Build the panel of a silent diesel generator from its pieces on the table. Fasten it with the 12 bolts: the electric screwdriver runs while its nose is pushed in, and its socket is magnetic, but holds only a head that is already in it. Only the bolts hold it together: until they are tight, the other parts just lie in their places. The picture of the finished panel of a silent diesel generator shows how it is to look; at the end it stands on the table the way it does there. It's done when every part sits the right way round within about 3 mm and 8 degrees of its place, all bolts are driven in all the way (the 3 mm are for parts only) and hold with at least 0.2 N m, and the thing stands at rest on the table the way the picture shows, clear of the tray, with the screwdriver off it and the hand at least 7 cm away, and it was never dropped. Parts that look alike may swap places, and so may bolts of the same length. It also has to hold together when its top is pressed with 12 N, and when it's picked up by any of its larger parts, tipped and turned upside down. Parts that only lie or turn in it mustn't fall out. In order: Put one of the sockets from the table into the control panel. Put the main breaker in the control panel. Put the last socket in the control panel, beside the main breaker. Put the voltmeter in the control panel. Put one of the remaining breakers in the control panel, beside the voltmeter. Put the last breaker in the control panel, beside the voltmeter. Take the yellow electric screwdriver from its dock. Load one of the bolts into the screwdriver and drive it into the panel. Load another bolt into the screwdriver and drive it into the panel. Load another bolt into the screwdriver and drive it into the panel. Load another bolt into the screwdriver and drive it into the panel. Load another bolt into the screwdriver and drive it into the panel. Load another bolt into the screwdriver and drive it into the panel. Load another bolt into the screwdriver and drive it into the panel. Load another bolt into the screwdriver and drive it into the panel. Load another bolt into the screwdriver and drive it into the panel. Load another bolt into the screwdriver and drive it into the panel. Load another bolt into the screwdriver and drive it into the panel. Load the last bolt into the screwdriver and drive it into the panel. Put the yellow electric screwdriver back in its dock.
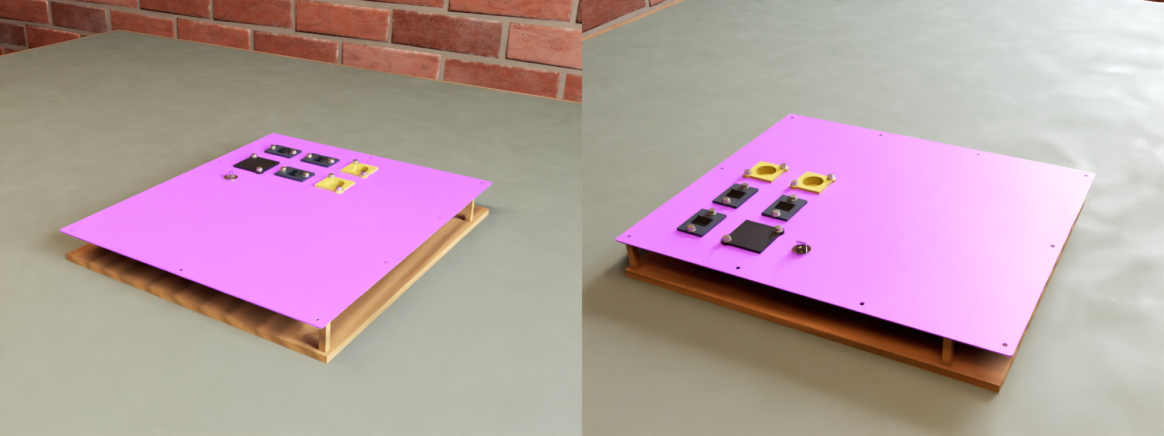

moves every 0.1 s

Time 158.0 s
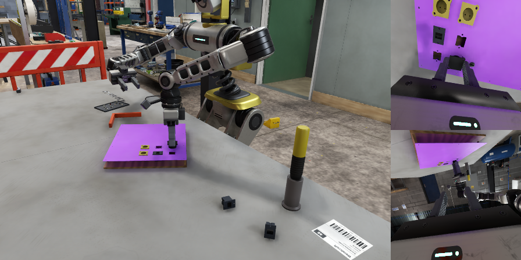C524 R439584550552525419584500554043e434569664 L484615480500600493496507600033e546531462

L500502500506500501500
L500502500504500500500
hold
hold
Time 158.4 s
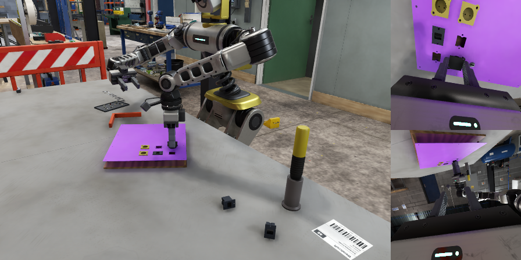C524 R439584550552526419584500554043e434569664 L484616480500600499496501600033e548532462

hold
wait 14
L500502500
L500503500
L500505500
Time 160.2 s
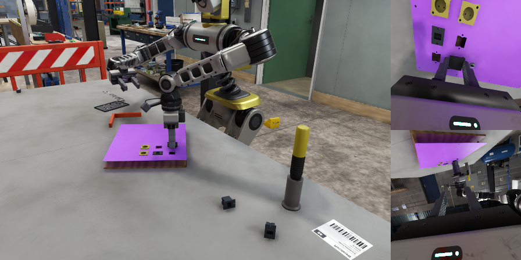C524 R439584550552526419584500554043e434569664 L484617480500600499496501600033e548532462

L500504500
L500504500500500500514
L500502500500500500507
L500501500
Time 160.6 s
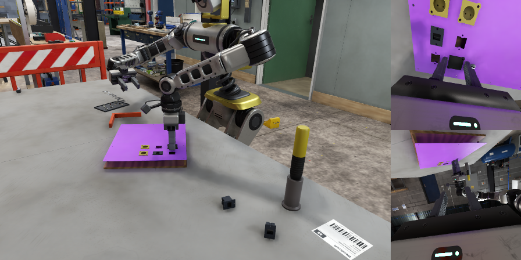C524 R439584550552525419584500554043e434569664 L484618480500600499496501600040e547532462

hold
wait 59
L500498500
L500495500
L501487500
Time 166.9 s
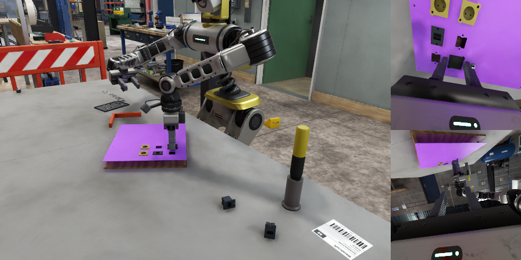C524 R439584550552525419584500554043e434569664 L484617480500600499496501600040e547532462

L504479500
L509471499
L516465499
L521463499
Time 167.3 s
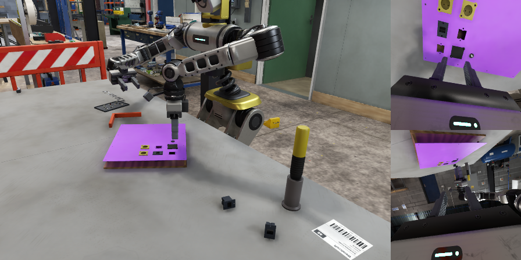C524 R439584550552525419584500554043e434569664 L487607480500600499496501600040e555529462

L523466499501500499500
L520473499
L514482499
L508491499
